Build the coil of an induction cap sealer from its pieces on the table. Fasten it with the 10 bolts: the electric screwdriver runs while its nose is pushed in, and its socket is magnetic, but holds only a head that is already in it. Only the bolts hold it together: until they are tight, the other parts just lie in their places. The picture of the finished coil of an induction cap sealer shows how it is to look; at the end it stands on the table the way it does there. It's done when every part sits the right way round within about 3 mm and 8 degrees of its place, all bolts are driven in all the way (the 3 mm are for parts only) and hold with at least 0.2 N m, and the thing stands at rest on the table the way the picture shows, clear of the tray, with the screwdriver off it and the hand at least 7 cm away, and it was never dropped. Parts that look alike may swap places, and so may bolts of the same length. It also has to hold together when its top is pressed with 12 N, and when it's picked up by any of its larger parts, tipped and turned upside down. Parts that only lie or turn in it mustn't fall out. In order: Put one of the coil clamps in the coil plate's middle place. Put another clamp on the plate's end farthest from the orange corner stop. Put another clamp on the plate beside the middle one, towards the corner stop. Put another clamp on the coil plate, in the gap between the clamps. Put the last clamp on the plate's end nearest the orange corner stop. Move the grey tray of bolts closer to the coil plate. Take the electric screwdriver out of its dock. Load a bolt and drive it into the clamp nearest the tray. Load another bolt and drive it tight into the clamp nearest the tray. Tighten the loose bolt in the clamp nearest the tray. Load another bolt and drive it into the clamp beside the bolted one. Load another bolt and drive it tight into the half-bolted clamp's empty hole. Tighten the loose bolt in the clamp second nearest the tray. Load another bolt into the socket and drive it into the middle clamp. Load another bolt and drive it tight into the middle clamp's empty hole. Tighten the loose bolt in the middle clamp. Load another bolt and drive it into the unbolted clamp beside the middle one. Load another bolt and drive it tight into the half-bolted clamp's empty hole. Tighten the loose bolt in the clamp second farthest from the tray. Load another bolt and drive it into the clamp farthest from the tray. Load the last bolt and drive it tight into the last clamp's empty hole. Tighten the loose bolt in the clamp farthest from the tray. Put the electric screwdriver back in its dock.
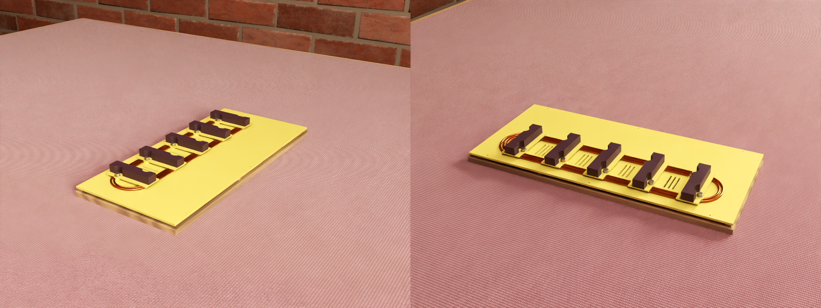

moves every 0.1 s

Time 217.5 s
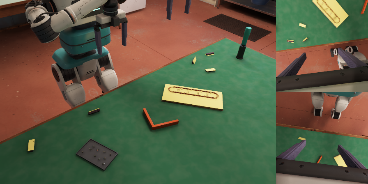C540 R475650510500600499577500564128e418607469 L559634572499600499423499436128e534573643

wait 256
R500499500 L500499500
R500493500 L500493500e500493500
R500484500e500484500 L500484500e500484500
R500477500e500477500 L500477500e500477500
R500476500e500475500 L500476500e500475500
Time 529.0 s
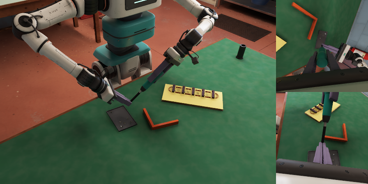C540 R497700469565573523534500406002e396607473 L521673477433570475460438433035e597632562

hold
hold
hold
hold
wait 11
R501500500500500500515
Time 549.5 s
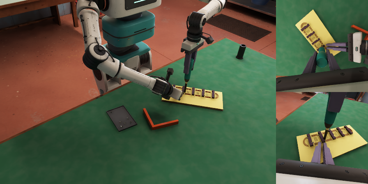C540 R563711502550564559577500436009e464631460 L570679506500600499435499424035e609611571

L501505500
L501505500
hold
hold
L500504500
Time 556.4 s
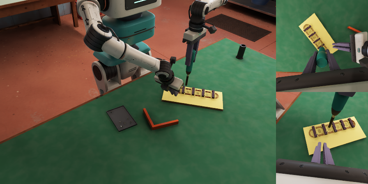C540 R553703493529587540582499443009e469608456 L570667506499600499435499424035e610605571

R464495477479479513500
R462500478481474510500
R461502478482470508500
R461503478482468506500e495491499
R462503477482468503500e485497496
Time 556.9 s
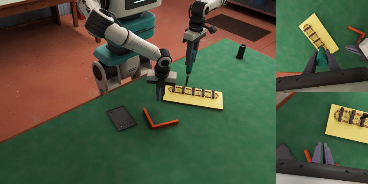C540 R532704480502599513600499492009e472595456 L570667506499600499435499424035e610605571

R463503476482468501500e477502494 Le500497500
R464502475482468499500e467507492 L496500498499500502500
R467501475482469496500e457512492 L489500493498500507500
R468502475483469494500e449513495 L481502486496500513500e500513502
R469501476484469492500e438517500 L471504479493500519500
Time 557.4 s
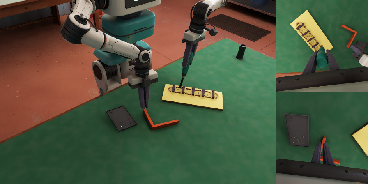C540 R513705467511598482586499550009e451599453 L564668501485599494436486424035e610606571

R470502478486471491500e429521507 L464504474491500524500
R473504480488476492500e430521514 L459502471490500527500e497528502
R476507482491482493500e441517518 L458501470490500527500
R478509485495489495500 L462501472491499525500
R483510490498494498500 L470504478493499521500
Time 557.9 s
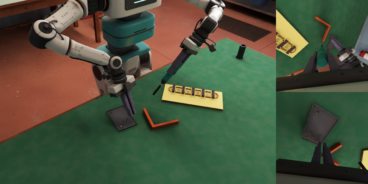C540 R500708457531591474564500577009e418608459 L543669486441578479453446430035e607623572

R492506494 L480501484494500514500
R496504498499500500500 L488500491496500508500
L494499497499500504500
hold
L500499500
hold
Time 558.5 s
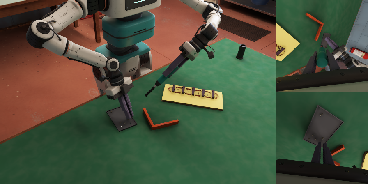C540 R498710456532591474563501578009e415608461 L539669483433571476460439432035e604629571

hold
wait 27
R500501500
R500503500
R499505500
R499506500
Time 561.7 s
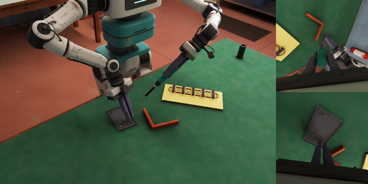C540 R498711456532591474563501578009e415609460 L539669483433571476460439432035e604629571

R499507501
R500507501
R500506500
R501505500e498506502
hold
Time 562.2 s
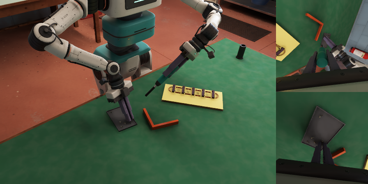C540 R498714456531591474563501578009e416611460 L539669482433571476460438432035e604628571

R499502500
R500502500
Re498504501
hold
R500501500500500500497
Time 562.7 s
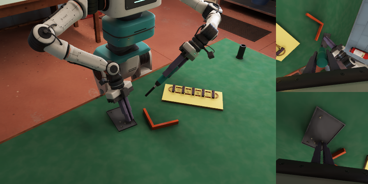C540 R498715456532591474563501578009e415613461 L538670483433571476459439432035e604629571

hold
hold
R500501500501500500505
R500501500500500500497
hold
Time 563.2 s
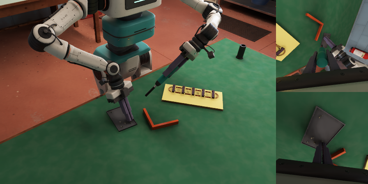C540 R498715456532591474563500578004e415612461 L539669483433571476460439432035e604629571

hold
hold
R499501499
hold
hold
R499501500500500500505
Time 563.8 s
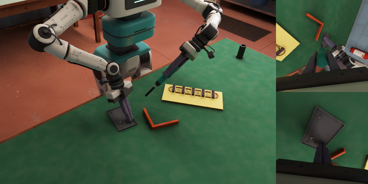C540 R498715456532591474563500578001e415612461 L539669483433571476460439432035e604629571

hold
hold
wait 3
R499499500
R499496500
R499492500501503501500
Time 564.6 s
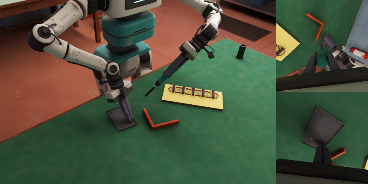C540 R498714456532591474563500578002e415612461 L539669483433571476460439432035e604629571

R499489501502509502500
R498488502503518503500 L498499500
R497488504505527505500 L496499499
R496490506508535505500 L491499497
R495492508510541505500e526501490 L485499494
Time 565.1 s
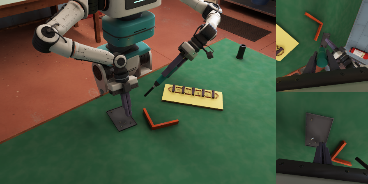C540 R496708458515595472588500547002e421612458 L537669482433571476460439432035e604629570

R494494509512545504500 L481499493
R496493510512546502500 L481499494
R497493511512546499500 L484498495499500501500
R499493511512546497500 L488499497
R500493511511547495500e490498503 L493499499
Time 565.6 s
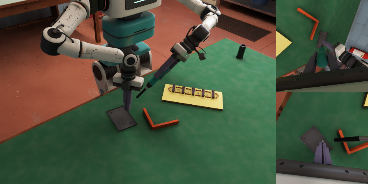C540 R495704464496600492593500463002e427613457 L528669479433570475460438433035e600629565

R501493511510547493500
R501493509508543492500 L500499500
R501494508506537492500
R502495506504528493500
R501496503503519495500 L500499500
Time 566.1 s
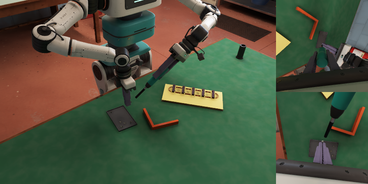C540 R496700468509600504543500410002e417612460 L527669479433570475460438433035e600629565

R500498501501511497500
hold
hold
hold
hold
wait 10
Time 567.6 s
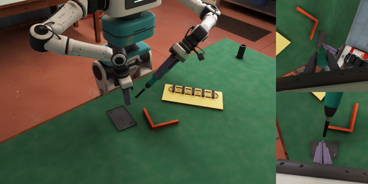C540 R496700468512599504534500406002e415612461 L527669479433570475460438433035e600629565

L498501500
L497502499
L494504498
L492506498
L492507498
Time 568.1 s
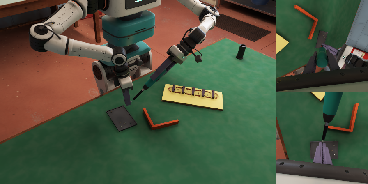C540 R496700468512599504534500406002e415612461 L524672478433570476460438433035e599630564

L494505498
R500499501 L496503499
L497502499
R500499500 L498501499
L498501500
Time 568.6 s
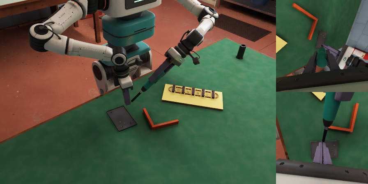C540 R495700468511599504534500406002e415612461 L522674477433570475460438433035e597631563

L498501500
hold
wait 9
L498500501
L498500502
L497500502
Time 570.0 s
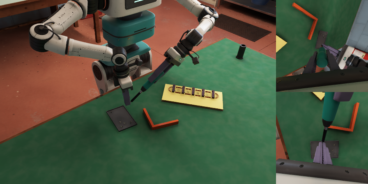C540 R495700468511599504534500406002e415612461 L522674477433570475460438433035e597631563

L497500502
L498500501
L499499499
L500499498
L501500499
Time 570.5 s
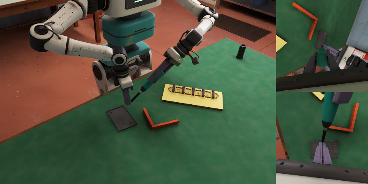C540 R496700468511599504534500406001e415612461 L522674477433570476460438432035e597631562

L501501501
L500501502
hold
L498501500
L497501499
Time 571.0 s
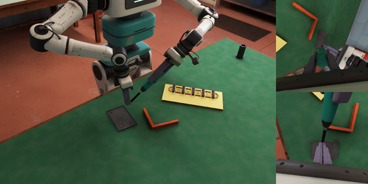C540 R495700468511599504534500406001e415612461 L521674477433570475460438433035e597632563

L496502499
L495503499
L495503499
L495503499
L495503499
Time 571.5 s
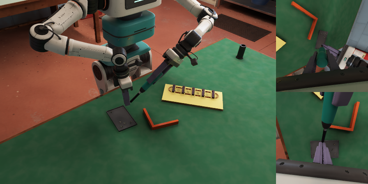C540 R495700468510599504534500406002e415612461 L520675477433570476460438432035e596632562

hold
L496502500
R504497501501500498500
R504498501502500496500
R504499501503500492500
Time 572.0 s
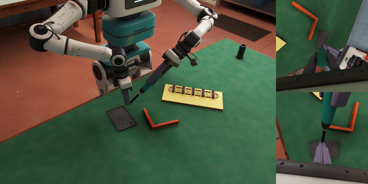C540 R495700468513599505534500406000e414612461 L520676477434571476459439432035e596632562

R504500502504500488490
R504501503505499485500
R500500500500500500500 L500499500500500500500
hold
hold
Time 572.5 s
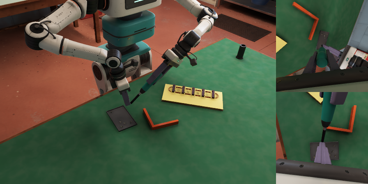C540 R495701468519598507533501406000e410612464 L521676477435572476459440432035e596631561

hold
hold
hold
hold
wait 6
R500500500500500500514
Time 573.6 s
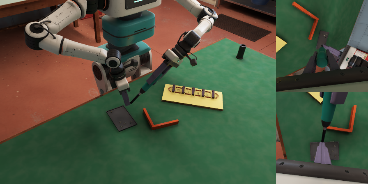C540 R495701468519598507533501406000e410612464 L520676477435572476459439432035e596631561

R500500500500500500509
hold
hold
hold
hold
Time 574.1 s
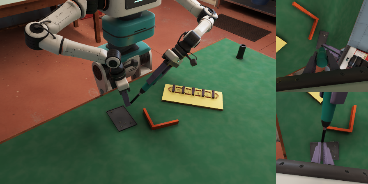C540 R495701468519598507533501406008e410612464 L520676477435572476459439432035e596631561

L501498501
L503496501
L508494503500500500500
L514492506501500498500
L522491508502500495500
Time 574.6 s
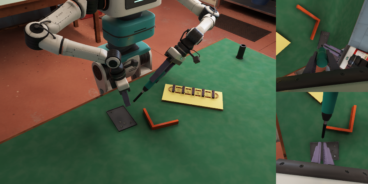C540 R495701468519598507534501406008e410612464 L525674479436574477457441431035e598630563

L530491511503500491500
R502500501 L538493515504500488500
R506500503500499499500 L544495518505500485500
R514500505501497497500 L547495520506500484500
R522500506502496495500 L549495520506500483500
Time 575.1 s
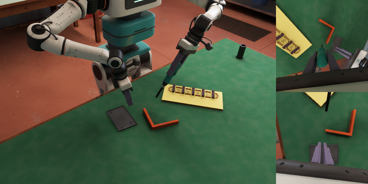C540 R500701470522597509536500407008e412613463 L547671488458589484444461427035e605618567

R530501509503494493500 L549494519506500483500
R538502513504493492500 L549493519506500483500
R543502514504492491500 L548493519506500484500
R544501515504492490500 L547494520506500484500
R543501516505492490500e526510493 L541497518506500486500
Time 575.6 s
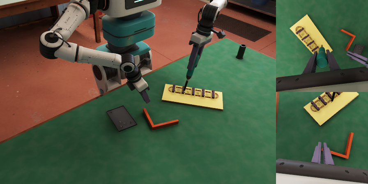C540 R521702477535591521549501413008e424619459 L573668499488599495436488424035e610607572

R542501516505492491500 L532502515505500488500
R542501515505492491500 L523507510503500491500
R541501516506492491500 L513510506501500495500
R541501517506492491500 L505510503
R542501517506492491500 L502507501
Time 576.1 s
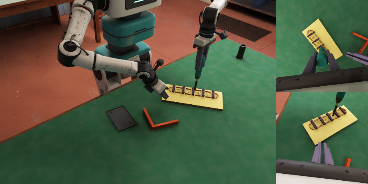C540 R544702486544582537563501422008e440626457 L582672503499600499436498423035e611606574

R542502517506492491500 L501504500
R542502516506492491500
R541501515506492492500
R539501515506493493500
R534503514506494494500
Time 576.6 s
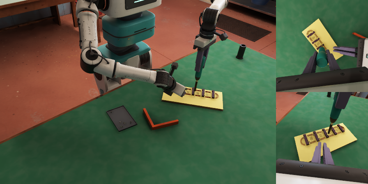C540 R566703495548569554574501432008e459637462 L582673503499600499436498423035e611607574

R528507511505495495500
R519511508503497496500
R510513505
R505512503500500499500 L500499500501500499500
R502511501
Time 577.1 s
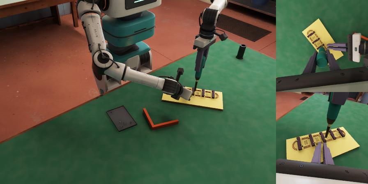C540 R574709499549564559577500436008e469643468 L582673503499600500436499423035e611607573

R501509501 L500499500500500500500
R500507500
R500504500
R500504500
hold
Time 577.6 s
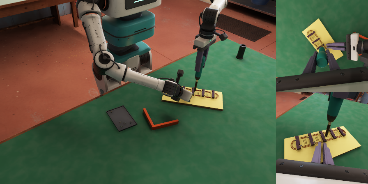C540 R574711499550564559577500436008e470645470 L582673503499600499436499423035e611607573

hold
R498504500
hold
hold
hold
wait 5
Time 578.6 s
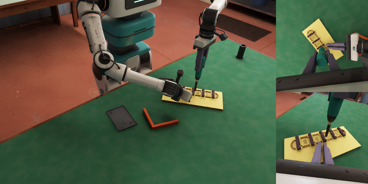C540 R574711499550564559577500436008e470645470 L582673503499600499436499423035e611607573

hold
hold
hold
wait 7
L500500500
L501501500
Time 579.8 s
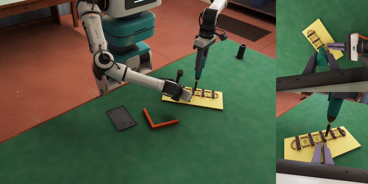C540 R574711499550564559577500436008e470645470 L582673503499600499436499423035e611607573

L501503500
L502505500
L502505500
L501504500
L501504500
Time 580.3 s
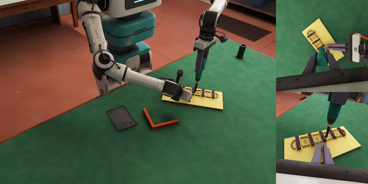C540 R574711499550564559577500436008e470645470 L583675503499600499436499423035e611608574

L501504500
L500502500
L500501500
L500501500
L500501500
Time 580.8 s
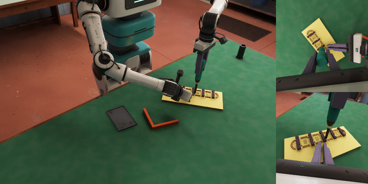C540 R574711499550564559577500436008e470645470 L583677503499600499436499423035e611609574

hold
hold
hold
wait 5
L500500500
L500501500
